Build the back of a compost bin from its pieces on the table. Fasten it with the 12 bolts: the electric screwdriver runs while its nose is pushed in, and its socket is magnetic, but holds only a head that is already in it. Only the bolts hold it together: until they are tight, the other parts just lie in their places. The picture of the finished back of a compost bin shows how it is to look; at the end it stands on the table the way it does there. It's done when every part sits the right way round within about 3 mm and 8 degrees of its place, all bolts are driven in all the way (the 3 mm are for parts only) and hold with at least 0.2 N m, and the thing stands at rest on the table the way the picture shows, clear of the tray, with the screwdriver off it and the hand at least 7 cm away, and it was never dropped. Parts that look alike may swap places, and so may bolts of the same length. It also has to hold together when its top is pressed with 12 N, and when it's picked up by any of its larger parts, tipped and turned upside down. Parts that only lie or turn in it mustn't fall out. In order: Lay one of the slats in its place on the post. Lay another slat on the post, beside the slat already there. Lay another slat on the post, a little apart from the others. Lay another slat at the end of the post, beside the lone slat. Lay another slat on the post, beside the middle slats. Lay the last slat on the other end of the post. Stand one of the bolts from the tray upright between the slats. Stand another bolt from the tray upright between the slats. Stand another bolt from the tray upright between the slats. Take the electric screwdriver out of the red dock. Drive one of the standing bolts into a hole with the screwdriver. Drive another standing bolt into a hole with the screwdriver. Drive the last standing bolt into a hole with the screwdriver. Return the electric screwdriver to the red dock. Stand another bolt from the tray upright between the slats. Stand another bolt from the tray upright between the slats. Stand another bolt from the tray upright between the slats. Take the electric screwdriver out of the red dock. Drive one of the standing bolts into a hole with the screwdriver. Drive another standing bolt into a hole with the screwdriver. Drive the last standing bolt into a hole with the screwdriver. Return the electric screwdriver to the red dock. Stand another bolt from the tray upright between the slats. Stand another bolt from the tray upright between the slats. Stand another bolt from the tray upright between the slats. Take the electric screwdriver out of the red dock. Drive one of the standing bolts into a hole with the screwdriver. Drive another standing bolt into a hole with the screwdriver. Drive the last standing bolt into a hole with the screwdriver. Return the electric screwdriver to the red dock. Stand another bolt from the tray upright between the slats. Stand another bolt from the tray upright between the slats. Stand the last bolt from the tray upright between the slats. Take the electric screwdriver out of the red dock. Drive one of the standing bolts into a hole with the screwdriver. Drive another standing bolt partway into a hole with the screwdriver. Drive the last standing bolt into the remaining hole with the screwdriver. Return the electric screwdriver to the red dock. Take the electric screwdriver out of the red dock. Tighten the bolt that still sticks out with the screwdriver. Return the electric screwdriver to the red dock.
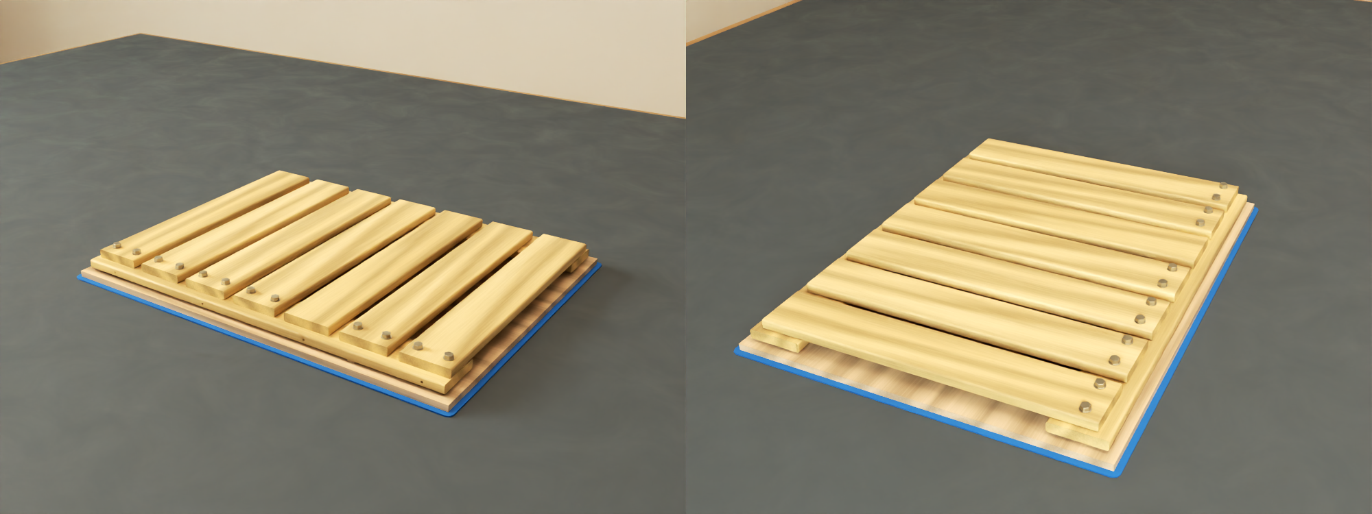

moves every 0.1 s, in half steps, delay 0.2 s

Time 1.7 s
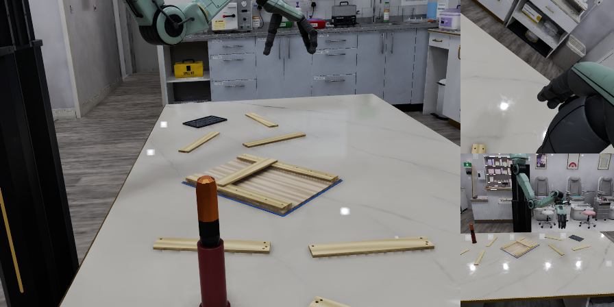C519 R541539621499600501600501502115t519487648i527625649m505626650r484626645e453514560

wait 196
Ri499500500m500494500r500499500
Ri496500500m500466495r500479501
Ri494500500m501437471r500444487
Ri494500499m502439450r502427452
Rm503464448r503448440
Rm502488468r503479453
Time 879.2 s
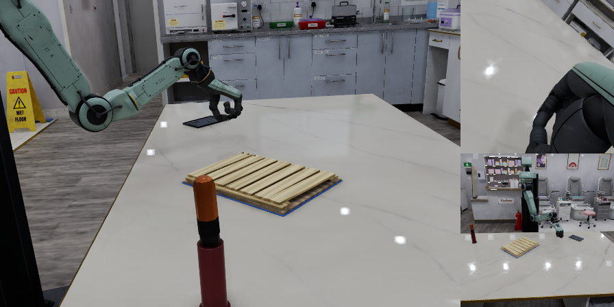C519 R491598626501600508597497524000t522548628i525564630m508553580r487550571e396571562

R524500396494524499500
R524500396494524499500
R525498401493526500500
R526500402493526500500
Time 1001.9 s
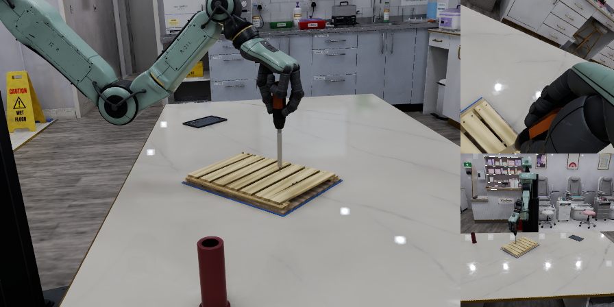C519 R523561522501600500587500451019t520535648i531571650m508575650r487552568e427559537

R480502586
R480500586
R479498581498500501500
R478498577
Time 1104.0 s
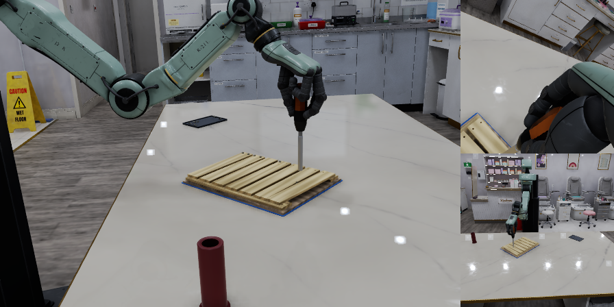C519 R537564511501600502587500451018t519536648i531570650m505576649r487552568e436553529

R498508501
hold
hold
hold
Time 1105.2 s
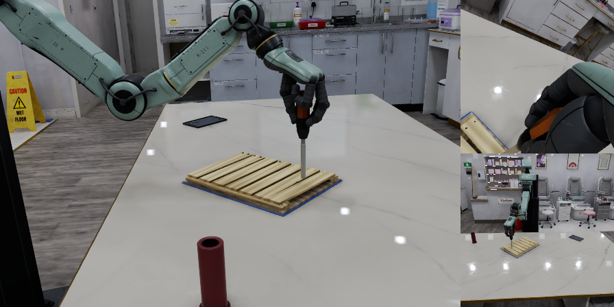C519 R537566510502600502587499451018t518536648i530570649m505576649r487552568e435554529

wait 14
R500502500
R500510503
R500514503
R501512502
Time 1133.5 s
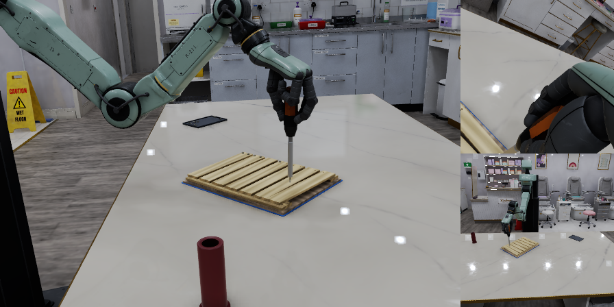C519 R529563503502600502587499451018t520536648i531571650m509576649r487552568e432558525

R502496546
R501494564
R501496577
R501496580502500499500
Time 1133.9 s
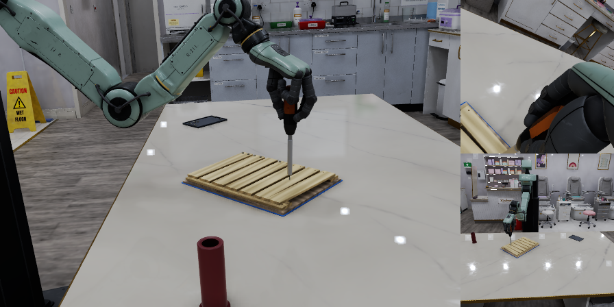C519 R530562510502600502587499451018t520536648i531571650m509576649r487552568e432558530

R502496579
R503496580
R504496578
R504496572500498497500
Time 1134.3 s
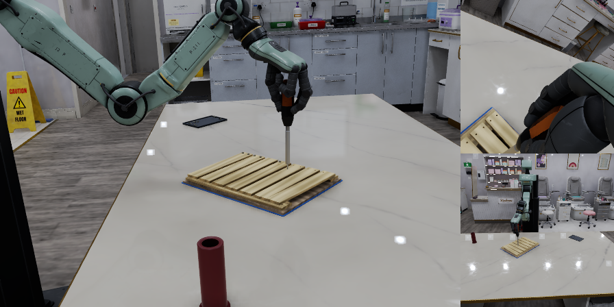C519 R530562528502600502587499451018t520536648i531571650m509576649r487552568e433559539

R502498559t503538484
R501504537
R501506517
hold
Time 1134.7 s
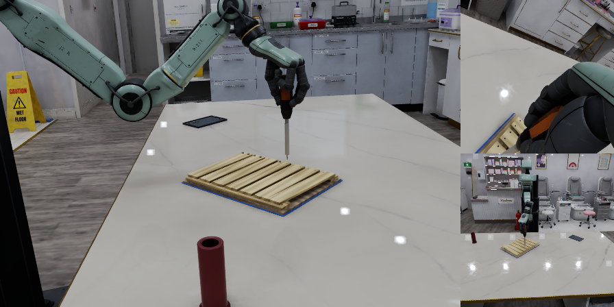C519 R531562542504600502588498452018t520536648i531571650m509576649r487552568e432559546

hold
hold
R500498500
hold
hold
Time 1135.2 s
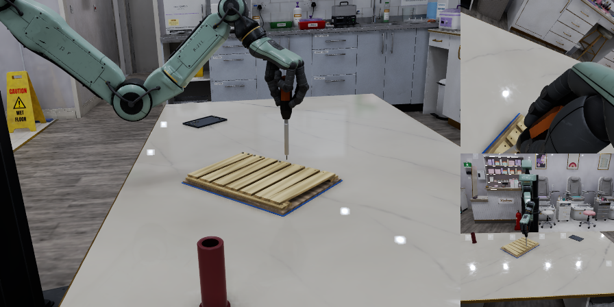C519 R531563544504600502588498452018t520536648i531571650m509576649r487552568e432559546

hold
hold
hold
hold
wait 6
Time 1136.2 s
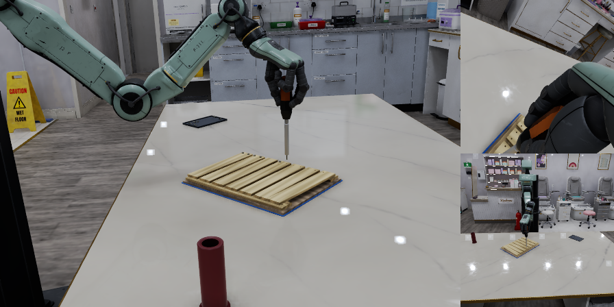C519 R531563544504600502588498452018t520536648i531571650m509576649r487552568e432559546

hold
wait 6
R500502503
R499506506
R499506506
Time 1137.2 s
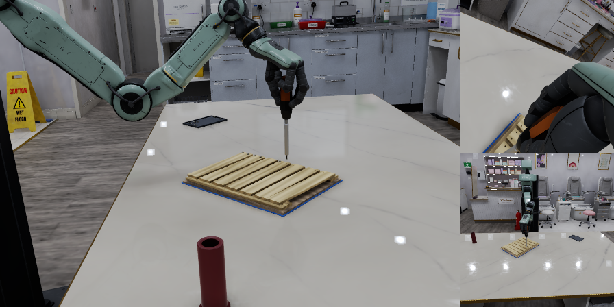C519 R531563544504600502588498452018t520536648i531571650m509576649r487552568e432559546

R498506501
R499504498
R499502498
R500502500
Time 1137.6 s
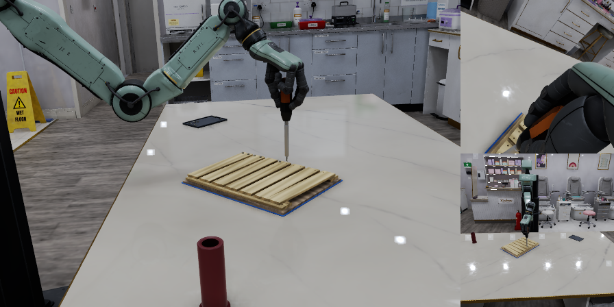C519 R531565544504600502588498452018t520536648i531571650m509576649r487552568e431560546

hold
hold
hold
hold
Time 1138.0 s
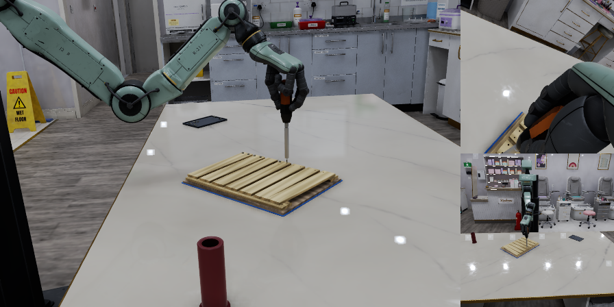C519 R531566544503600502588498452018t520536648i531571650m509576649r487552568e431560546

hold
hold
hold
hold
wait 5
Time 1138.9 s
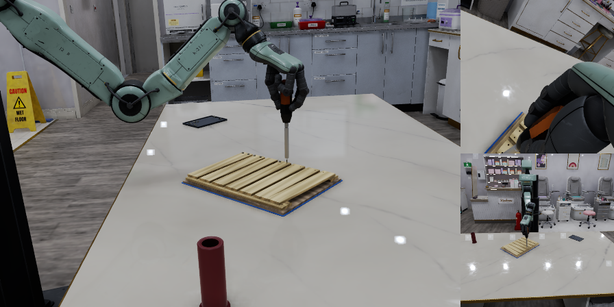C519 R531566544504600502588498452018t520536648i531571650m509576649r487552568e431560546

hold
hold
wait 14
Rt502538484
R500500500
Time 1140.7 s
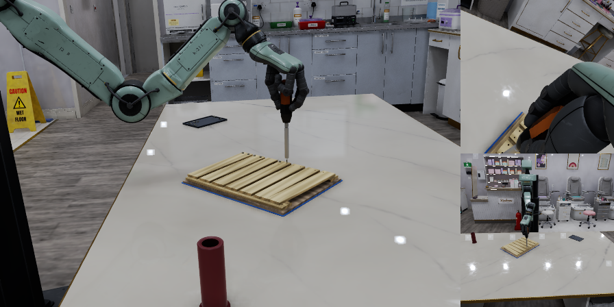C519 R531566544504600502588498452018t520536648i531571650m509576649r487552568e431560546

hold
R499502498
R499502498t503538484
hold
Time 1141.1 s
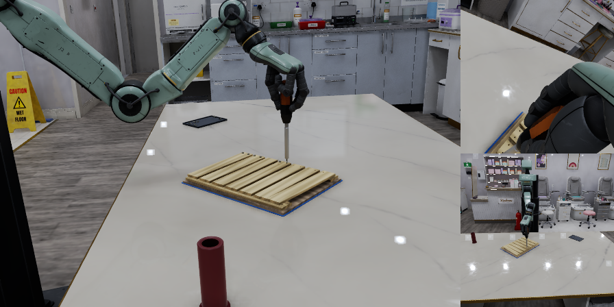C519 R531566544503600502588498452018t520536648i531571650m509576649r487552568e431560546

R500500500
R501500502
hold
R500500503
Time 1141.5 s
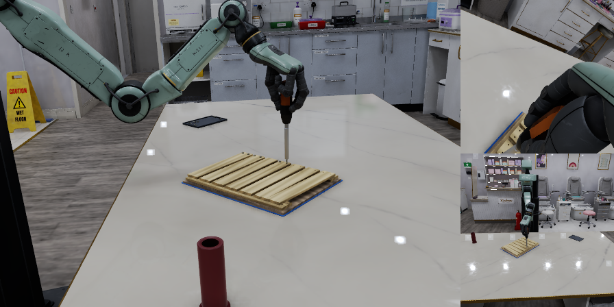C519 R531566544504600502588498452018t520536648i531571650m509576649r487552568e431560546

R497498502
R496498501
R498498497
R499498496
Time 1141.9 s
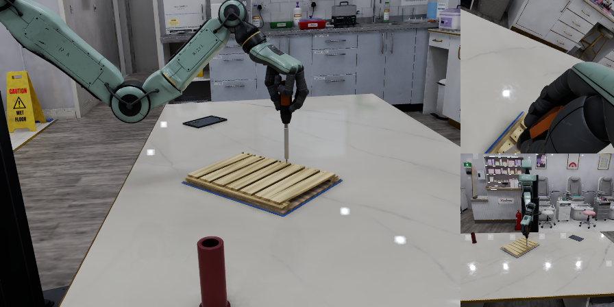C519 R531566545504600502588498452018t520536648i531571650m509576649r487552568e431560546

hold
R502498499m498478490
R503498500
hold
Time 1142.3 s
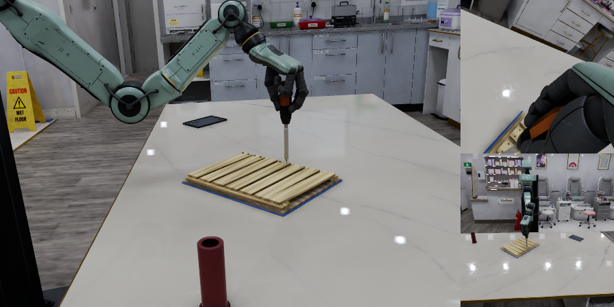C519 R531566544503600502588498452018t520536648i531571650m508576649r487552568e431560546

R500498503
Rm500479490
R497500502
R497500500
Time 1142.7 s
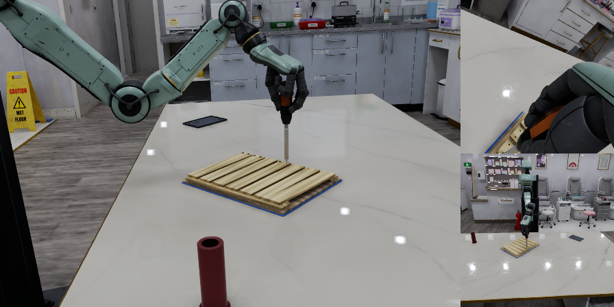C519 R531566545504600502588498452018t520536648i531571650m506576649r487552568e431560546

R498498497
hold
R500498497
R502500499t502538484
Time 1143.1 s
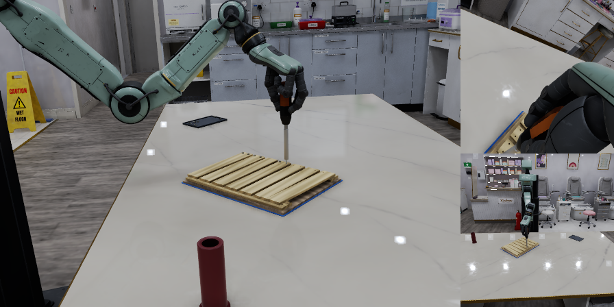C519 R531567544504600502588498452018t520536648i531571650m507576649r487552568e430560546

R503500500
R501498502
R500498503
hold
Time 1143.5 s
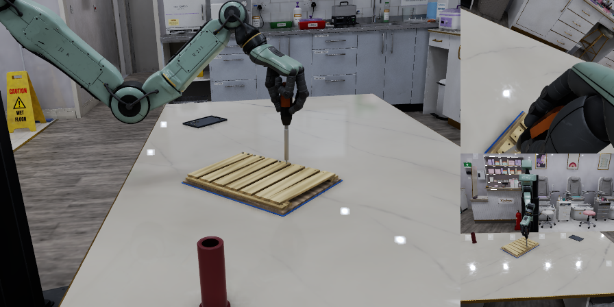C519 R532567544503600502588498452018t520536648i531571650m507576650r487552568e431560546

R497498500
R497498500
hold
hold
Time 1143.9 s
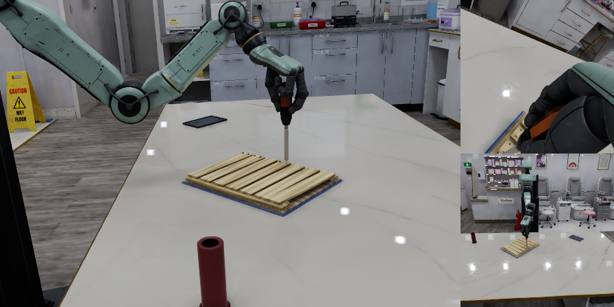C519 R531567545504600502588498452018t520536648i531571650m507576649r487552568e430560546

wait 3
Ri497483493
hold
hold
Rt501538484
hold
hold
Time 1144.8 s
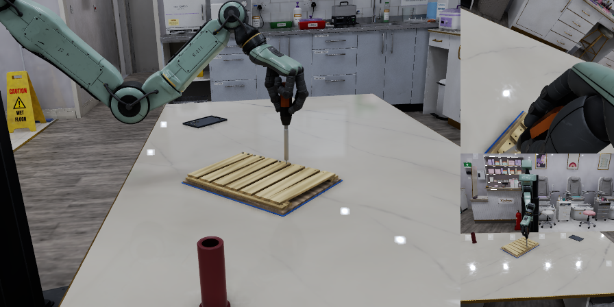C519 R531567545504600502588498452018t520536648i531571650m507576650r487552568e430560546

hold
Ri497484494
hold
hold
hold
Rt503538484
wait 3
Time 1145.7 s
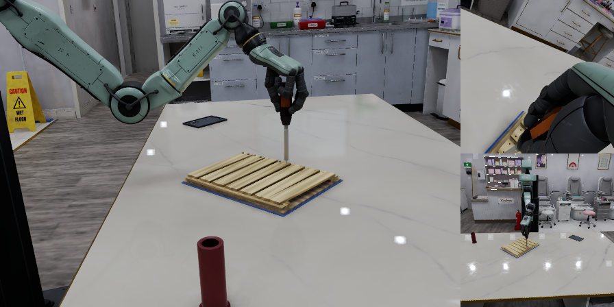C519 R531567545504600502588498452018t519536648i532570650m506576650r487552568e430560546

hold
hold
hold
Ri496484493
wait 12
R499500498
R499504498m500478489
R500508500
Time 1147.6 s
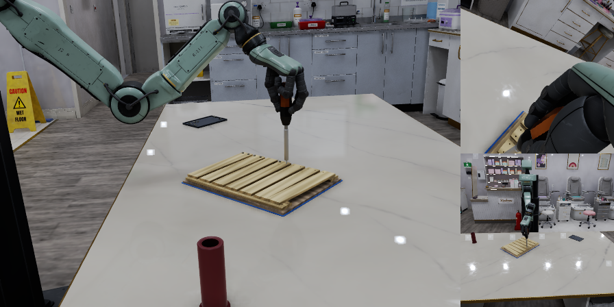C519 R531567544504600502588498452018t519536648i531570649m506576650r487552568e430561546

R500508500
R500508500
R500510500
hold
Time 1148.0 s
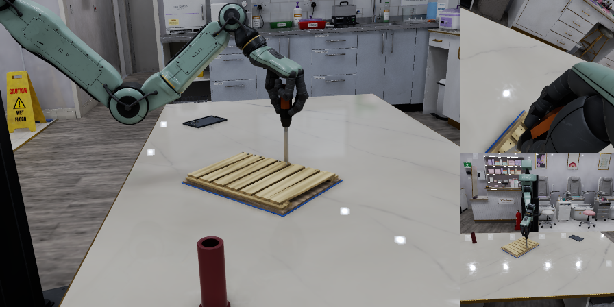C519 R531569544504600502588498452018t519536648i531570649m506576649r487552568e430561546

R500508500
hold
R499510498
hold
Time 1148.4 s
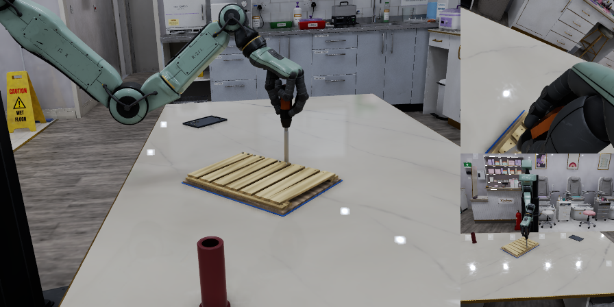C519 R531569544504600502588498452018t519536648i531570649m506576649r487552568e430561546

hold
hold
R498510501
hold
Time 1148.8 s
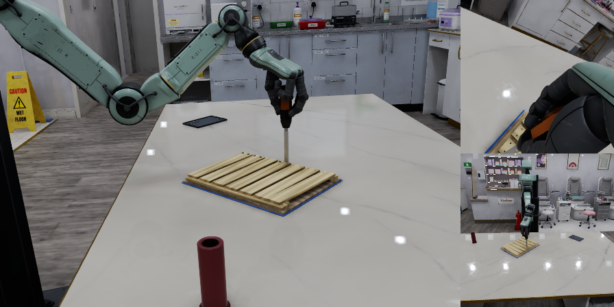C519 R531569544504600502588498452018t519536648i531570649m506576649r487552568e429561546

Rt502538484
hold
R500510500
hold
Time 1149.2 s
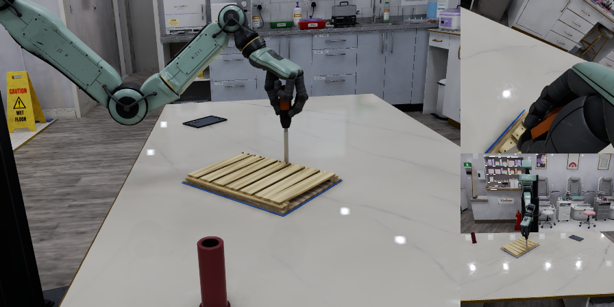C519 R531569544504600502588498452018t519536648i531570649m506576649r487552568e429561546

R500510500
hold
hold
R500510500
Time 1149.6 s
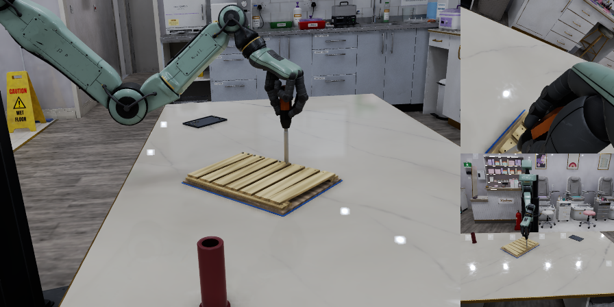C519 R531569544504600502588498452018t518536648i531570649m506576649r487552568e429561546

hold
hold
Rm501478489
R500510500
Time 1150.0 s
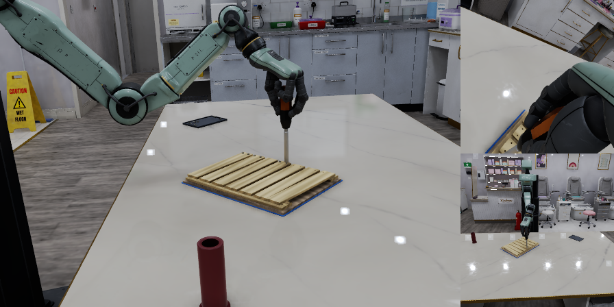C519 R531569545504600502588498452018t518536648i531570649m506576649r487552568e429561546

Rt503538484
R499510498
hold
R500510500
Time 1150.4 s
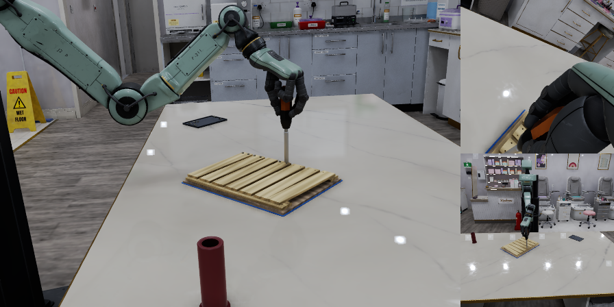C519 R531570544504600502588498452018t518536648i531570649m507576649r487552568e429561546

hold
R500510500
Rt504538484
hold
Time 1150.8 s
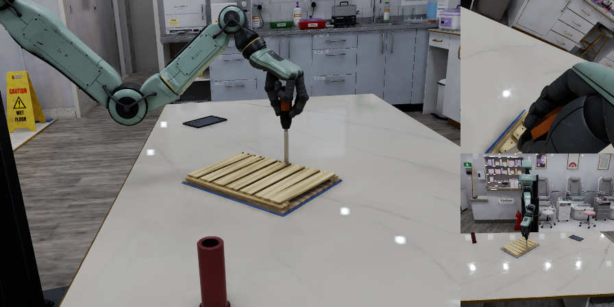C519 R531570544504600502588498452018t518536648i531570649m507576649r487552568e429561546

R500512500
hold
hold
hold
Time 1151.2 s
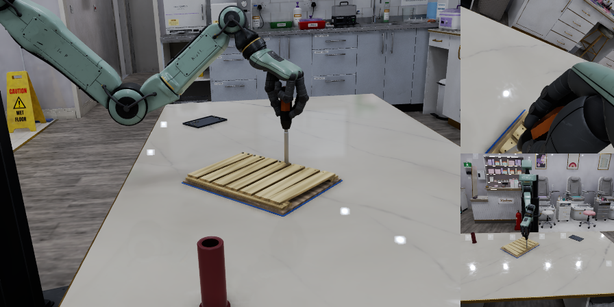C519 R531570544504600502588498452018t518536648i531570649m507576649r487552568e429562546

hold
Ri497483493
hold
Rt505538484
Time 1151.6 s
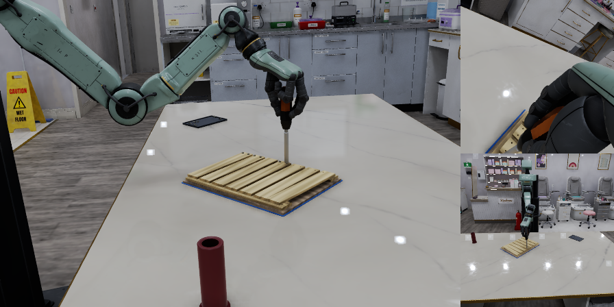C519 R531570544504600502588498452018t518536648i531570649m507576649r487552568e429562546

hold
hold
hold
R499512498
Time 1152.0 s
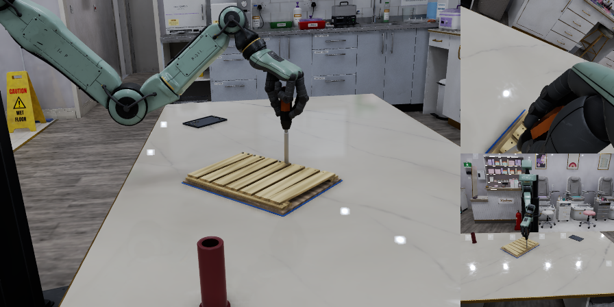C519 R531570544504600502588498452018t519536648i531570649m507576649r487552568e429562546

hold
R500510500
hold
hold
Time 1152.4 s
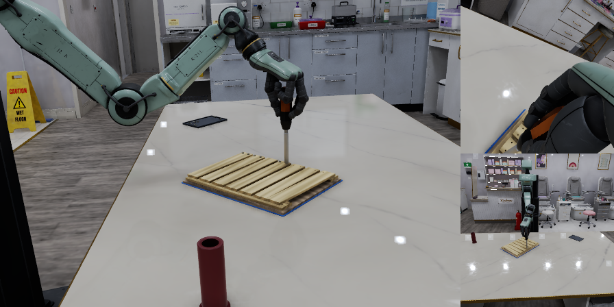C519 R531570544504600502588498452018t519536648i531570649m507576649r487552568e429562546

hold
hold
hold
R500512500
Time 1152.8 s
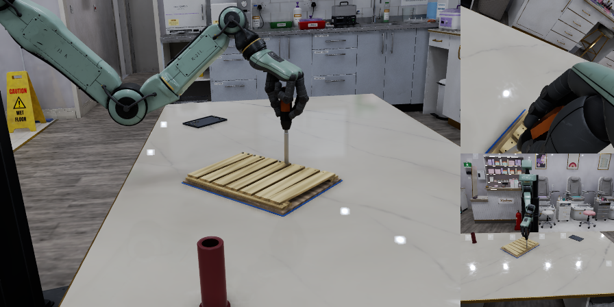C519 R531570544504600502588498452018t519536648i531570649m507576649r487552568e429562546

hold
hold
Rt505538484i496483493
hold
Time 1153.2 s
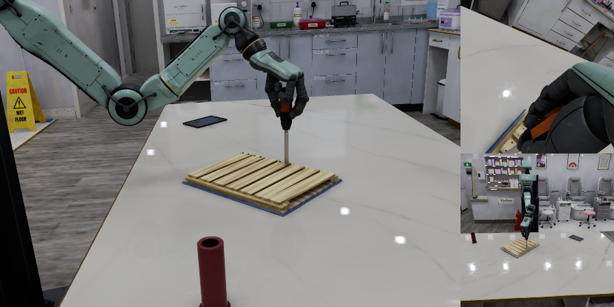C519 R531570544504600502588498452018t519536648i531570649m507576649r487552568e429562546

hold
hold
Rt513538485i498487495m499474488
R498510497t521537486i499496498m499472487
